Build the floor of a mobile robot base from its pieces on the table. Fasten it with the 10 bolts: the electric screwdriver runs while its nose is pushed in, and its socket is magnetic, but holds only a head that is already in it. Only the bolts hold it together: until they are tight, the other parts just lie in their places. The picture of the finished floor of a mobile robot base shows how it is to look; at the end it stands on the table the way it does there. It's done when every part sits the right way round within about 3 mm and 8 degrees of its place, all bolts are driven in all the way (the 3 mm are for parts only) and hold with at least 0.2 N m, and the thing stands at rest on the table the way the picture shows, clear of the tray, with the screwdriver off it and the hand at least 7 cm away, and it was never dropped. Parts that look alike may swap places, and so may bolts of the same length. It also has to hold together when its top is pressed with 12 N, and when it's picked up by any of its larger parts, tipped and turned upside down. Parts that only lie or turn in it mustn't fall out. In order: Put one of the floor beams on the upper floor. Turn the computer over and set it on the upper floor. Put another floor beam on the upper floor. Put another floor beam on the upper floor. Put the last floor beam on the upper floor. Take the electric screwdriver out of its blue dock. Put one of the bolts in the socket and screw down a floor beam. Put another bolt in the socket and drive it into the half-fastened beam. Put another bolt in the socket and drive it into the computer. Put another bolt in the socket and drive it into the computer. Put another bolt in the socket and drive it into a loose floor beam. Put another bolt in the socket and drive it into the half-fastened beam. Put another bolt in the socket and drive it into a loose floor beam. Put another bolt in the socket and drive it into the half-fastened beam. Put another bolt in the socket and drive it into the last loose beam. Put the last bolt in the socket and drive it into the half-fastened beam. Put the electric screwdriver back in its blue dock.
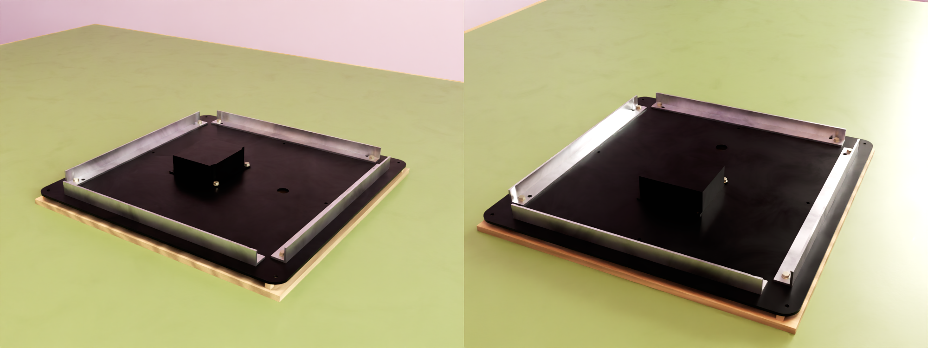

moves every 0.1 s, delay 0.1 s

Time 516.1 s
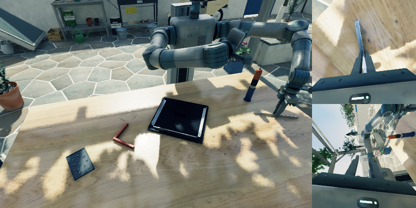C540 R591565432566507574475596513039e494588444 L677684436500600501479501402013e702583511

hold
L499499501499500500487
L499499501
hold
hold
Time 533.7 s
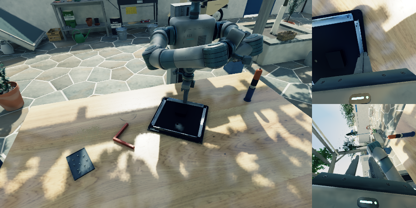C540 R591565432566507574475596513039e495588444 L543681469500600501533499594001e624587473

hold
L500502500
hold
L500502500
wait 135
L500502500500500501514
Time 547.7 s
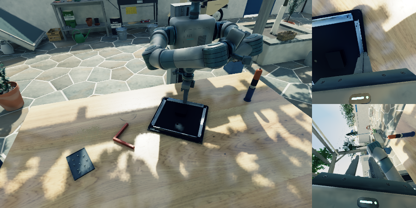C540 R591565432566507574475596513039e495588444 L543681469500600501533499594001e623587473

L500502500500500501512
hold
hold
L500499501
L500496501
L500492501
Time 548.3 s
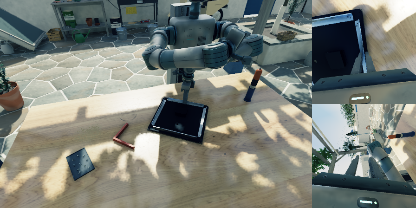C540 R591565432566507574475596513039e495588444 L543681469499600501533500594013e624588473

L501484501
L501477501
L501473501
L501473501
L500478502
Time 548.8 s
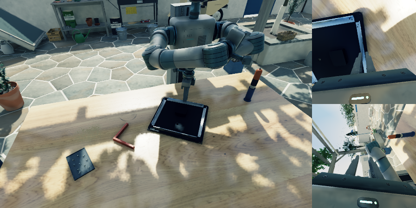C540 R591565432566507574475596513039e495588444 L543674469499600501533500594013e625583474

L501484502
hold
L501496501
L500498501
hold
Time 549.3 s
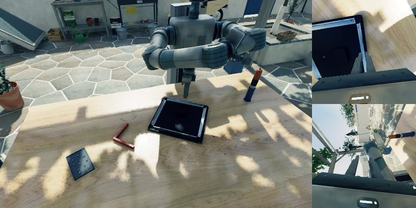C540 R591565432566507574475596513039e495588444 L543669469499600501533500594013e625580474

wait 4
B500499500
B500494500
B500485500
B500474500
B500464500
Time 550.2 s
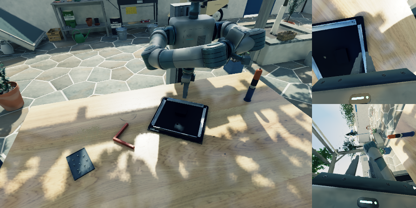C540 R588565432566507575475596513039e489588443 L539669468499600501533500594013e619580473

B500456500
B500448500
B500442501
B500437501
B500433500
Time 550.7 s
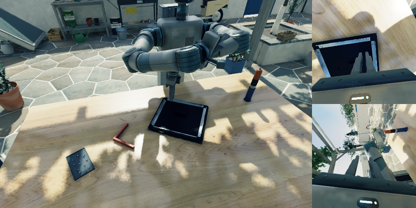C540 R561565425566507575475596513039e462588436 L513669461499600501533500594013e592580466

B500431500
B500431500
B500433500
B500436500
B500440500
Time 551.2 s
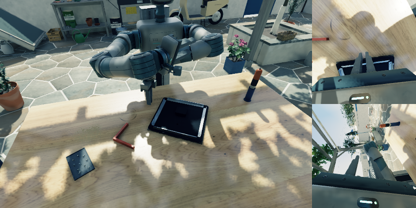C540 R526565416566507575476596513039e427588427 L478669452499600501533499594013e557580457

B500446500
B500454500
B500463500
B500472500
B500482500
